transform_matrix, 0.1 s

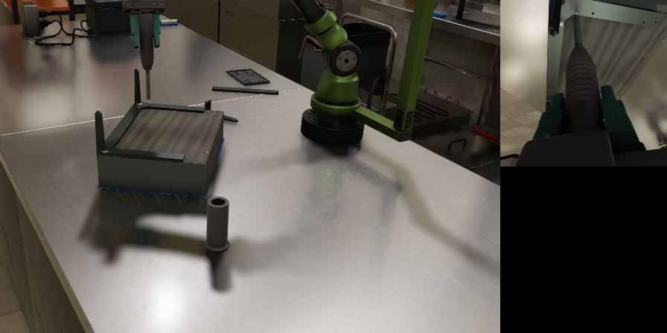R 461 -175 249, 11 42 -90, -97 26 0, 37. Camera 977 1098 604, -49 -75 -44, -85 52 5
matrix: -0.232 -0.966 0.114 0.461 -0.869 0.259 0.422 -0.175 -0.437 -0.001 -0.899 0.249; gripper: 0.037

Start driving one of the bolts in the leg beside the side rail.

matrix: -0.232 -0.966 0.114 0.475 -0.868 0.259 0.423 -0.173 -0.438 -0.001 -0.899 0.254; gripper: 0.027
